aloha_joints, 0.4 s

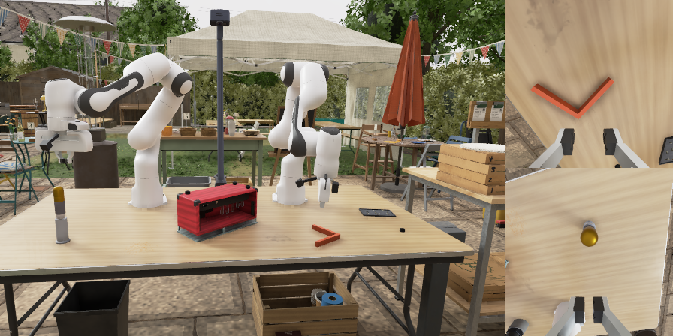R joints -98 -34 64 139 34 63 -42, 450 -581 1051, 0 1 -100, -24 -97 0, 9. L joints -9 8 8 140 -1 38 -109, 526 366 899, -10 -2 -99, -95 31 9, 32. Camera 1767 -81 1281, -97 14 -19, 13 99 2
[-0.156, 0.139, 0.139, 2.445, -0.012, 0.663, -1.895, 0.40, -1.713, -0.589, 1.119, 2.421, 0.597, 1.093, -0.738, 0.12]

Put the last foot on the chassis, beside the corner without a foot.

[-0.221, 0.178, 0.009, 2.448, -0.018, 0.580, -1.571, 0.40, -1.713, -0.589, 1.119, 2.421, 0.596, 1.093, -0.738, 0.12]
